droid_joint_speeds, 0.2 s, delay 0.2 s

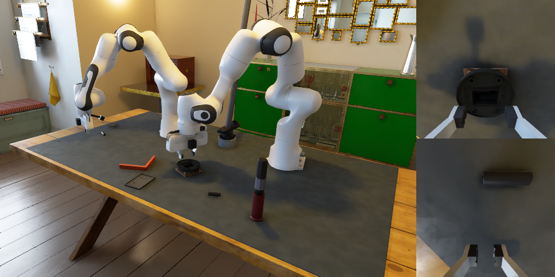R joints -18 31 -27 134 37 23 -54, 382 -738 33, 0 1 -100, 38 92 1, 20. L joints 4 22 38 139 -32 26 -42, 391 12 81, 0 0 -100, -93 36 0, 51. Camera 1394 772 633, -79 -51 -35, -55 83 3

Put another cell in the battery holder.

[-0.01, -0.07, 0.02, 0.13, 0.03, -0.08, -0.05, 0.64, 0.00, 0.00, 0.00, 0.00, 0.00, 0.00, 0.00, 0.36]
